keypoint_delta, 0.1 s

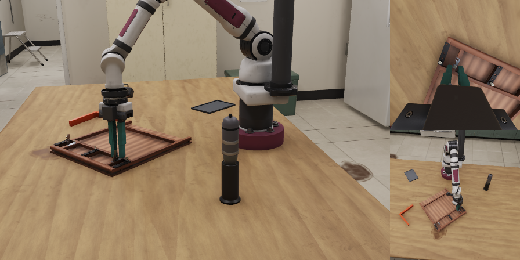R -216 457 1149, -1 100 -9, -92 3 38, 13. Camera 1254, -1 33 95, 100 2 0

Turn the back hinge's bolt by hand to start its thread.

R499500500502501512497499487
